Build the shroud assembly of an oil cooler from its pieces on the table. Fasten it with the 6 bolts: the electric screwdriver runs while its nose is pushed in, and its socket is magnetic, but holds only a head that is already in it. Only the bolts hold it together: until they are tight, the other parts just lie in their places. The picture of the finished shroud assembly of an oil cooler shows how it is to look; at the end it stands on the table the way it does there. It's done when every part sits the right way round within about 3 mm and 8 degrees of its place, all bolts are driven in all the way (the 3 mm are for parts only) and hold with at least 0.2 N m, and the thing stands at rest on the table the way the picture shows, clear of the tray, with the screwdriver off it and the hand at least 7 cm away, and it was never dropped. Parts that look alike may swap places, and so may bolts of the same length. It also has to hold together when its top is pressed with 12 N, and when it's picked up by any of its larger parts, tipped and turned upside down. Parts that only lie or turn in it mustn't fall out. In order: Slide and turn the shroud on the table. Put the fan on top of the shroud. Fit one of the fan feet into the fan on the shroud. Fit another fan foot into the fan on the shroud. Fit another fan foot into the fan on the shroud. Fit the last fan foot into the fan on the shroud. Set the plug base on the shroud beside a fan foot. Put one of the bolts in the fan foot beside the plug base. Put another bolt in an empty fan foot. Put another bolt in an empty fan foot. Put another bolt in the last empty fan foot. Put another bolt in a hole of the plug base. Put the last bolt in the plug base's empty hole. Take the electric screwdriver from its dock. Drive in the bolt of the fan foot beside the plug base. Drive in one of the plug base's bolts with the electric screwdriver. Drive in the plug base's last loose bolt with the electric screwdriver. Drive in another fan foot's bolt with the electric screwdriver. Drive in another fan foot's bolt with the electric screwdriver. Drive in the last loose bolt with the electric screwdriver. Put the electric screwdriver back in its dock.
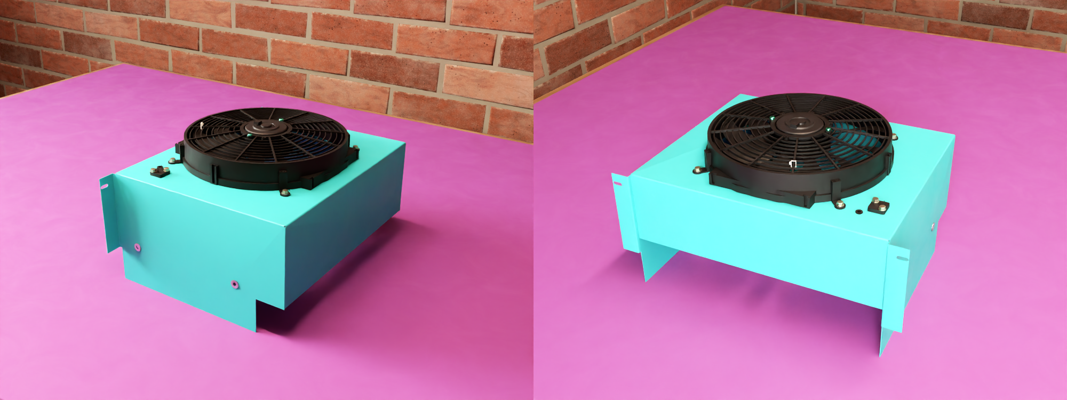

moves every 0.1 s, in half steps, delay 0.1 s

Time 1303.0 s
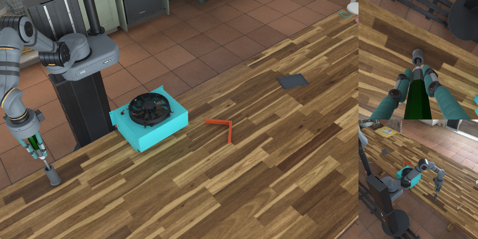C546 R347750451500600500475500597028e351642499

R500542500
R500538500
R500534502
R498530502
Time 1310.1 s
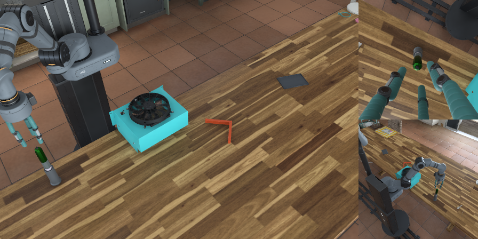C546 R347728452500600500475500597052e352636507

hold
hold
hold
hold
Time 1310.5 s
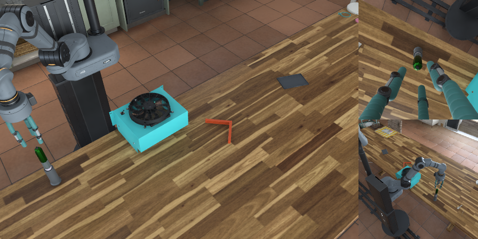C546 R347729451500600500475500597052e352636507

hold
hold
hold
hold
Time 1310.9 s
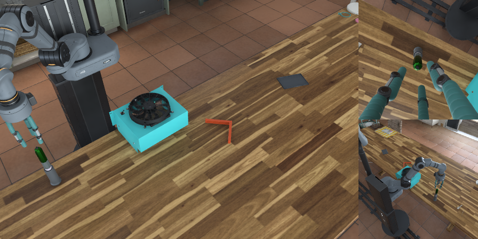C546 R347729451500600500475500597052e352636507

done
